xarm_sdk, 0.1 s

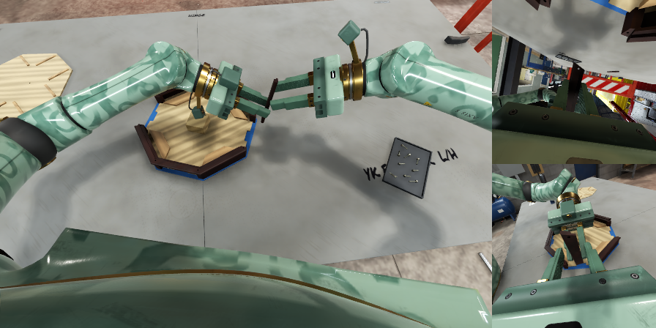R 489 -15 166, 0 93 -38, 100 0 -1, 40. L 488 10 127, -2 -92 -39, 100 -2 -1, 21. Base. Camera 171 8 489, 43 6 -90, 14 -99 0
right.set_servo_cartesian([488.6, -14.5, 165.8, -178.9, -67.7, 89.0])
right.set_gripper_position(306)
left.set_servo_cartesian([488.4, 9.6, 126.6, -178.5, 67.3, 90.4])
left.set_gripper_position(160)
base.move(0.0, 0.0, 0.0)

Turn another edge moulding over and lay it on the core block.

right.set_servo_cartesian([488.4, -34.6, 173.8, -179.6, -67.5, 89.6])
left.set_servo_cartesian([489.0, 10.6, 126.4, -176.4, 66.9, 92.8])
left.set_gripper_position(140)
base.move(0.0, -0.2, 0.0)
